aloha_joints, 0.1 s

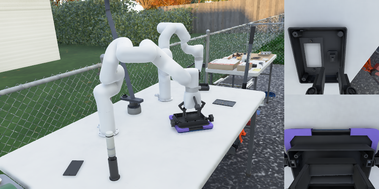R joints 4 25 38 117 -21 45 99, 456 -1 81, 0 0 -100, -71 -71 0, 79. L joints -41 2 -34 137 1 41 131, 166 737 108, -1 0 -100, -45 89 0, 26. Camera 1039 -1213 677, -59 74 -32, 80 60 -7
[-0.719, 0.031, -0.596, 2.392, 0.018, 0.722, 2.282, 0.29, 0.065, 0.432, 0.664, 2.035, -0.362, 0.791, 1.732, 0.89]

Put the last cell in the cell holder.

[-0.719, 0.031, -0.596, 2.392, 0.019, 0.722, 2.282, 0.29, 0.069, 0.437, 0.659, 2.040, -0.369, 0.782, 1.737, 0.78]
